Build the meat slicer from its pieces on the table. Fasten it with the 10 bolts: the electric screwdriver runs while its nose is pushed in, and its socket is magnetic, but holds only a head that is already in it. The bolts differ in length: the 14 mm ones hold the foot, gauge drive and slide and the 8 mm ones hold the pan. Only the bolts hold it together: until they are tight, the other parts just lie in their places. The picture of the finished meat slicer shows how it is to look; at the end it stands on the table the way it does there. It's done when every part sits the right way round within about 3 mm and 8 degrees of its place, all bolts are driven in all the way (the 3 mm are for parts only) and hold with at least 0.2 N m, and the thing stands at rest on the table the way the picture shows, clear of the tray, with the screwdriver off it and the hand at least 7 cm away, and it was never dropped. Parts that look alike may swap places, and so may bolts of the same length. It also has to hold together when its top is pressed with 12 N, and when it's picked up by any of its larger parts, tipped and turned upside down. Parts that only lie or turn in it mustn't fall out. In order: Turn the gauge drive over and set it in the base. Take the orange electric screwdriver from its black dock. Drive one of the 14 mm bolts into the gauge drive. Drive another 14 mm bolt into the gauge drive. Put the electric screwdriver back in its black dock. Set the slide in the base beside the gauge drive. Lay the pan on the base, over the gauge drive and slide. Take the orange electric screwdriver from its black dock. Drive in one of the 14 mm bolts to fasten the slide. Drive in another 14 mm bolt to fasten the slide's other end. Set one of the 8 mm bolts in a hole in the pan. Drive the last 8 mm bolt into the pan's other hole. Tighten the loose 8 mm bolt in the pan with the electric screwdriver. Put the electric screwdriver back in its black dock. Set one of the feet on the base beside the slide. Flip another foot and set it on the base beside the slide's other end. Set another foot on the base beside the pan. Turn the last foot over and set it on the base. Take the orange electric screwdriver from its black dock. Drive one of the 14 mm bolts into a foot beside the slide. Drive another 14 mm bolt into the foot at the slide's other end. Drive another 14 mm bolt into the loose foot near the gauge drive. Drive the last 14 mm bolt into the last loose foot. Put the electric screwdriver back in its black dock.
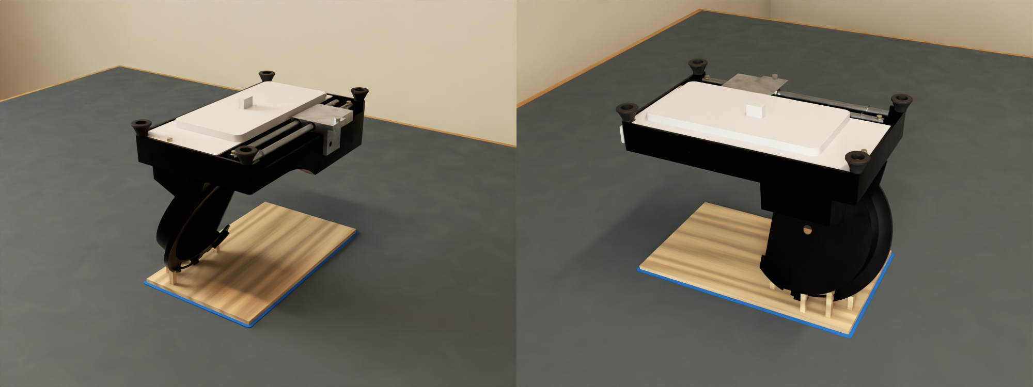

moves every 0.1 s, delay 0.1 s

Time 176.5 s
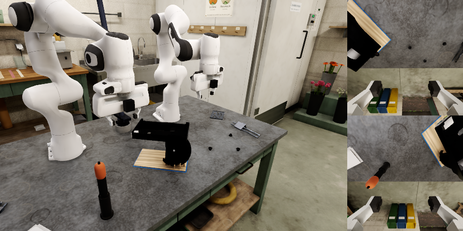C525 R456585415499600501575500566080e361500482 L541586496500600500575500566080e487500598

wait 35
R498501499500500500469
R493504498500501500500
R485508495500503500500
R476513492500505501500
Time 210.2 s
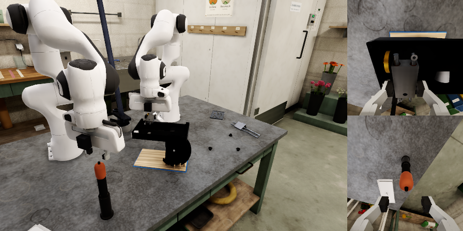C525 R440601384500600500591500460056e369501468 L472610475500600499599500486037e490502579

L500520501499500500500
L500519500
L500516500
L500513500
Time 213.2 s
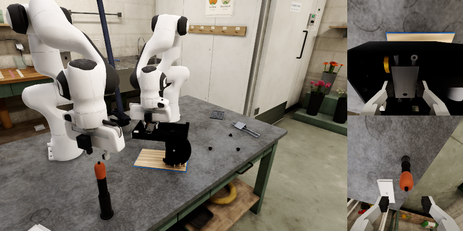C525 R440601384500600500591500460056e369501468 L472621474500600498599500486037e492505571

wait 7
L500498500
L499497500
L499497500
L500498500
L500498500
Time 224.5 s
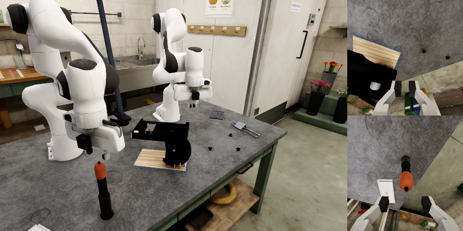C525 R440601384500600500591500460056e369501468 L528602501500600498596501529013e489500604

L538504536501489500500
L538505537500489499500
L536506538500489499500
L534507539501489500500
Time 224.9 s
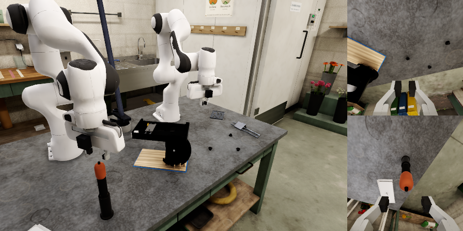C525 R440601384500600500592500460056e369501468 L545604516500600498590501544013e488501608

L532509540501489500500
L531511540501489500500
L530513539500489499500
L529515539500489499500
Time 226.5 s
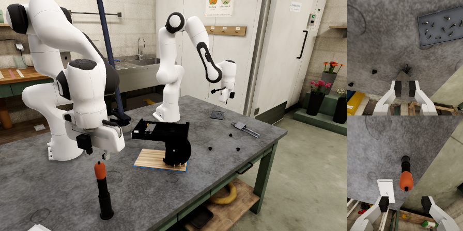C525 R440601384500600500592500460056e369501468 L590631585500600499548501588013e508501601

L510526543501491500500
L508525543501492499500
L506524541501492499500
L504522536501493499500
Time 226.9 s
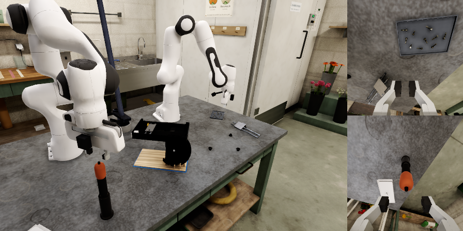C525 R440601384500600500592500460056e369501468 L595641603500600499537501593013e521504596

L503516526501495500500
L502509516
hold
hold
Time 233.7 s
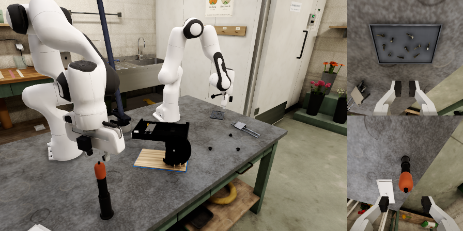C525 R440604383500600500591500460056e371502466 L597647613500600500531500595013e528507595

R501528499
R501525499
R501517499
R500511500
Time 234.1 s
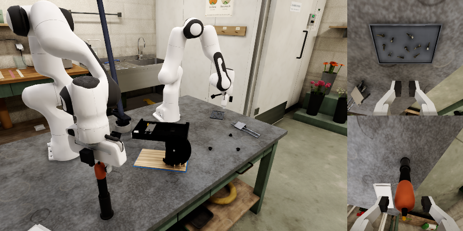C525 R440614383500600501591501460056e374504461 L597647613500600500531500595013e528507595

R500505501
hold
hold
R500500500500500500460
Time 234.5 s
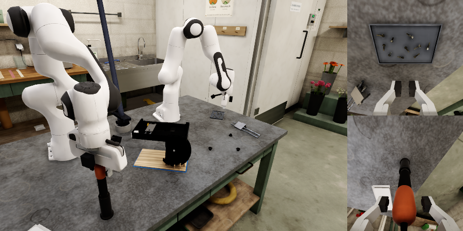C525 R441616383500600500591500460056e374504461 L596647613500600500531500595013e528507595

R500500500500500500460
R500500500500500500460
R500500500500500500460
R500500500500500500465
hold
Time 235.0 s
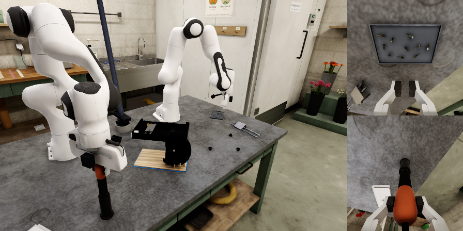C525 R441616383500600500591500460034e374504461 L596647613500600500531500595013e528507595

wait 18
L500500500500500500497
L500501500500503499500
L499502501499506499500
L496504503499512500500
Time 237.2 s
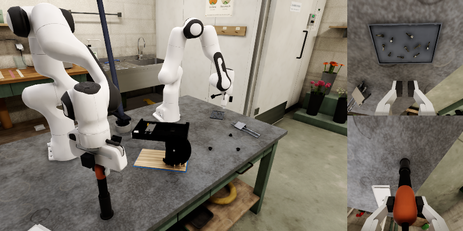C525 R441616383500600500591500460034e374504461 L596647613500600499535501594009e528507595

L495505503499517499500
L494506503499521499500
L494506503499523499500
L495506503499524499500
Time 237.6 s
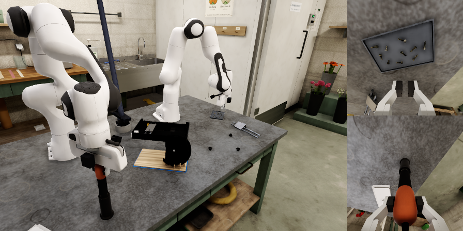C525 R441616383500600500591500460034e374504461 L594649614501600497561502579009e529508597

L495505503499524499500
L494505503499524499500
L494505503499524499500
L495505503499524499500
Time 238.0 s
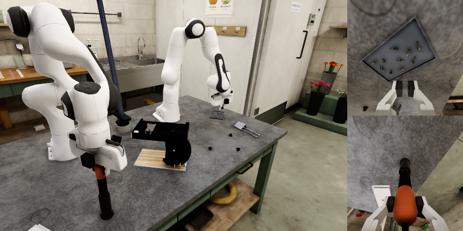C525 R441616383500600500591500460034e374504461 L592652616501600495586502552009e530508599

L495504503499523499500
L495504502499521499500
L495503501499518499500
L497502500499513499500
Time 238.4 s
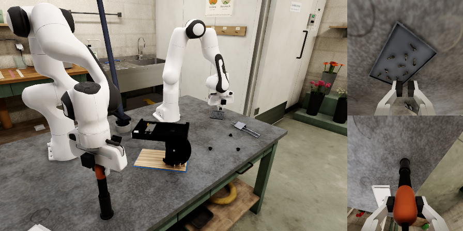C525 R441616383500600500591500460034e374504461 L589653617501600494598501522009e531509601

L498501500500508499500
L499500499500503500500
hold
hold
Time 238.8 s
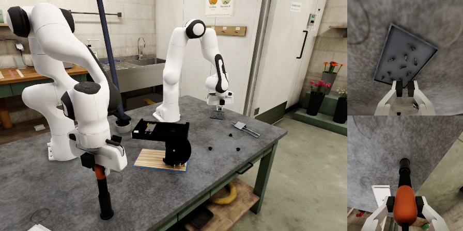C525 R441616383500600500591500460034e374504461 L589653616501600493599500515009e531509602

L500501500500500500500
hold
hold
hold
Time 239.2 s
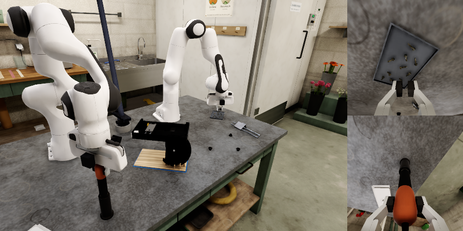C525 R441616383500600500591500460034e374504461 L589654616501600493599500515009e531509602

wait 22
L500502502
L499506505500501500500
L498512509
L498517512500502500500
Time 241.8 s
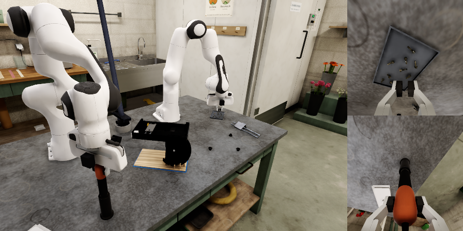C525 R441616383500600501591500460034e374504461 L589656618501600493599500514009e534510603

L498518510
L498515505
L500510501
L501506499
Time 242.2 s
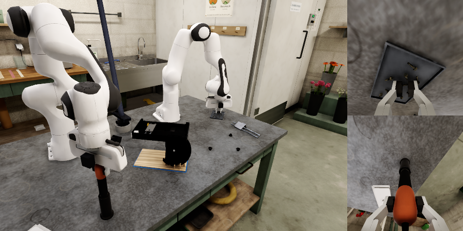C525 R440616383500600501591500460034e374504461 L588663621500600493599500512009e540514606

L501503499
L500502499
L499502500
hold
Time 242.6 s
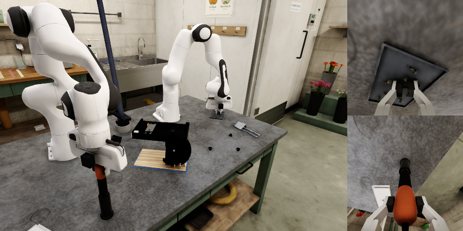C525 R441616383500600500591501460034e374504461 L588664621501600493599500512009e541515606

L499501501
hold
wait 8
L500500501
hold
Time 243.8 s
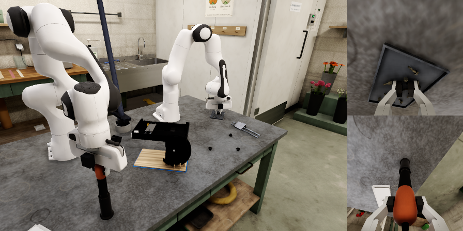C525 R441616383500600501591500460034e374504461 L588664621501600493599500512009e541515607

L500499500
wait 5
L500500500500500500491
hold
hold
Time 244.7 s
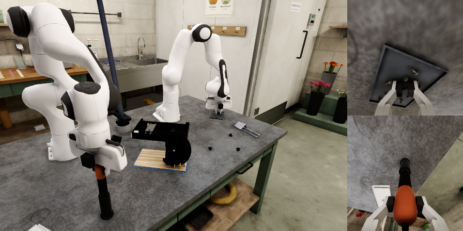C525 R441616383500600501591500460034e374504461 L588664621501600493599500512009e541515607

hold
hold
hold
hold
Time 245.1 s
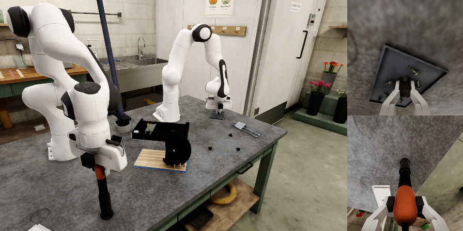C525 R441616383500600501591501460034e374504461 L588664621501600493599500512001e541515607

hold
hold
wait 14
R500498499 L500498500
R501495499 L501495500
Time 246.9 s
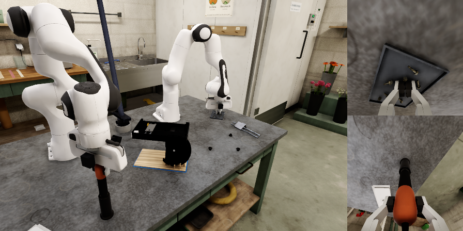C525 R440616383500600501592501460034e374504461 L588663621501600493599500512002e541515607

R501487499 L501489498500500501500
R501477500 L499485495500498502500
R501467499 L497483490501494505500
R501459499 L493486483501490509500
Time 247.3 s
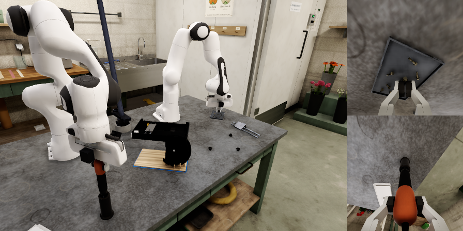C525 R441608383500600500592500460034e372502464 L588658619497600493599504516002e535511602

R502455501500498500500 L489488475502486513500
R504453505500496500500 L486491468502482517500
R509456512500490500500 L485492466502480518500
R514460520500483500500 L485492467502481518500
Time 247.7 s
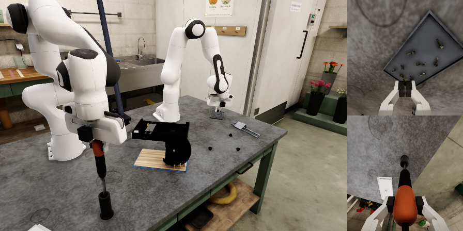C525 R443590385500600500594500467034e367501472 L582654607477597494588523541002e530508596

R519467527500477500500 L486492467502481518500
R522471533500474499500 L487490464502480519500
R524474536501473500500 L486491463502480519500
R525474535501473500500 L487491462501481518500
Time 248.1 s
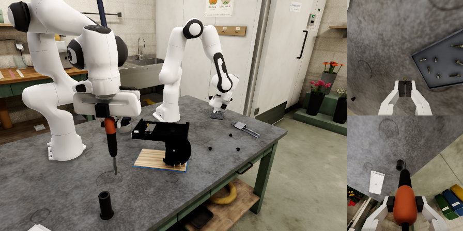C525 R452577398500600501600500503034e364500477 L575650593455589489564540566002e529508593

R524478533501473500500 L487492462501481518500
R523482532500473499500 L487492461501480519500
R523485532500473499500 L487492462501479519500
R524485533500473500500 L488492464501480518500
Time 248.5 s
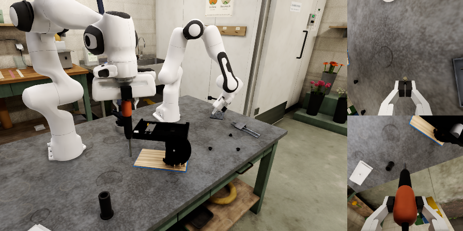C525 R463569411500600501590499543034e364500479 L568647578438575477529549582002e531509589

R524484533500473500500 L489491465501480517500
R523486533500473500500 L488493463501480518500
R523489534500473499500 L488493462501480518500
R524491535500473499500 L487493463501480518500
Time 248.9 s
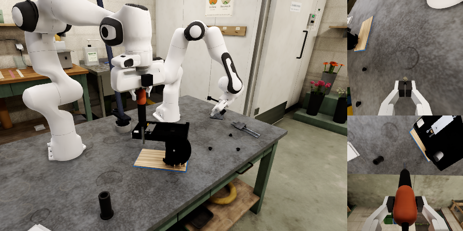C525 R474563425500600501566499575034e366500480 L562644563429559461492547588002e534511586

R524492534501473499500 L488491463501479518500
R523493532501473500500 L489491463501479518500
R523493531500473500500 L489492463501479518500
R524493531500474499500 L489492464501479518500
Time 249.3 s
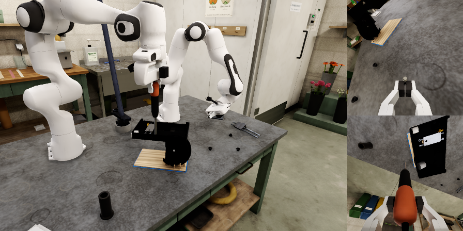C525 R484561439500600502530498595034e370501478 L556640548430543443455536582002e535512584

R523494533500474499500 L490492464501479518500
R522496532500473499500 L490491464502479517500
R523496533500473499500 L490491464502479517500
R522497533500473500500 L491490464501479517500
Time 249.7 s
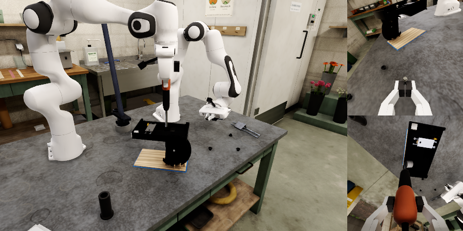C525 R495559452500600502490498600034e376502477 L550636533441530425426516565002e533511583

R522498534500473500500 L491492466501482514500
R522499533500473499500 L490495468501486511500
R523500532500473499500 L489497472501491507500
R523502533500474499500 L489498476
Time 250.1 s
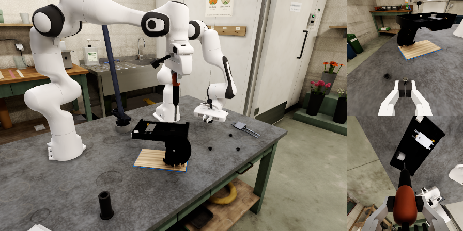C525 R505559466500600502451498587034e385504475 L545634520452523415413500549002e529510580

R523503533500474499500 L492498481500498500500
R524505533500473499500 L494500488
R524506533500473499500 L497500494
R524507533500473500500
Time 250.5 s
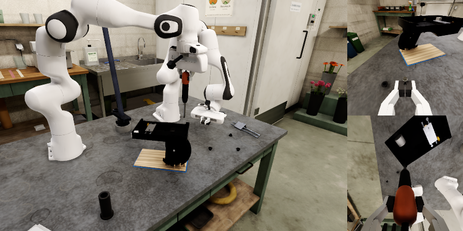C525 R515561479500600501421499561034e395509474 L542633515454523414412500548002e527510579

R523507533500473499500
R524509534500473499500
R524511534500473499500 L500500500
R524513534500473500500
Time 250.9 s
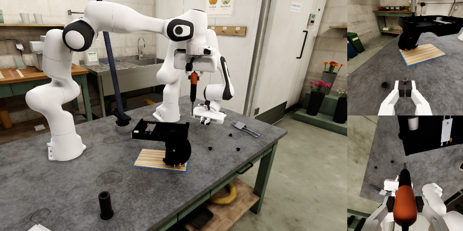C525 R526565493500600501403499524034e407516474 L542633514454523414412500547002e527510579

R523515533500473499500
R522516533499474499500
R521516532499475499500
R520516531500476500500
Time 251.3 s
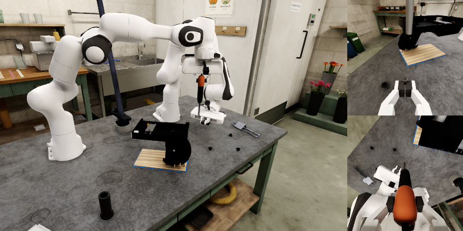C525 R536572506500600500401500485034e420527478 L542633514454523414412500547002e527510579

R516513525500481500500
R511511517500487499500
R506505509500493499500
hold
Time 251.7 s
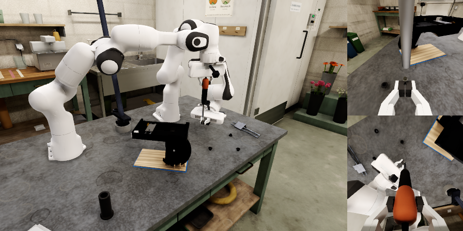C525 R541576514500600500407500464034e427536482 L542633514454523414412500548002e527510579

hold
R500499500
hold
hold
hold
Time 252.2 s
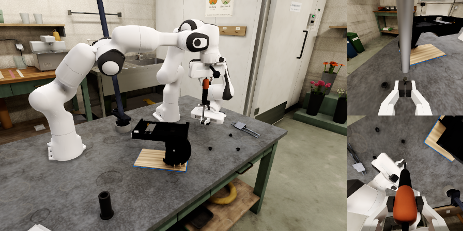C525 R541577514500600500407500464034e427536483 L542633514454523414412500548002e527510579

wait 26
R500501500
R501505499
R502509499
R502511499
R501509500
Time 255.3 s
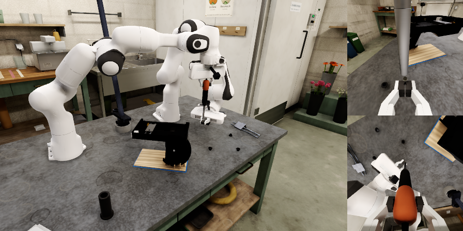C525 R542579514500600500407500464034e427537482 L542633514454523414412500548002e527510579

R500506500
R500503501
R500501501
R500501500
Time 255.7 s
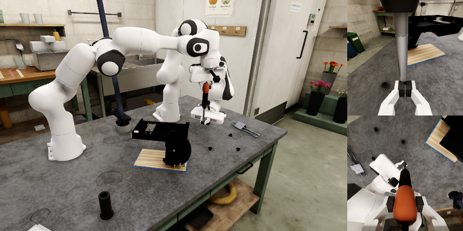C525 R542582514500600500407500464034e427537482 L542633514454523414412500548002e528510579

R501501499
R501501500
R500501501
R498500501
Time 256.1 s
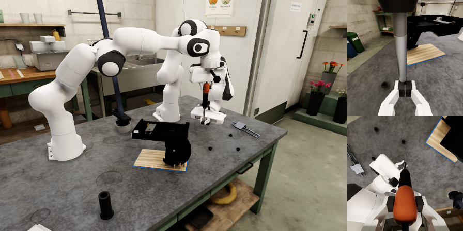C525 R542582513500600500407500464034e427537482 L542633514454523414412500548002e528510579

R498500500
R498500499
R499500499
R500500499
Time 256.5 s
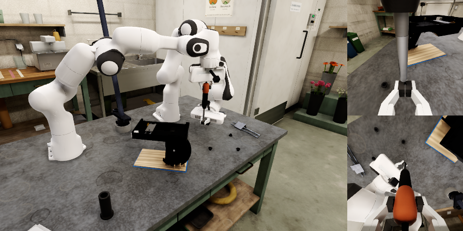C525 R542582513500600501407500464034e426536481 L542633514454523414412500548002e528510579

R501500499
R501500500
R500500501
hold
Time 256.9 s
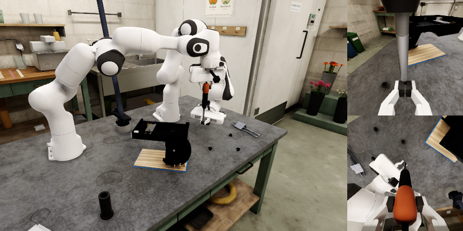C525 R542582513500600501407500464034e427536481 L542633514454523414412500548002e528510579

hold
hold
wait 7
R499499500
R499498500
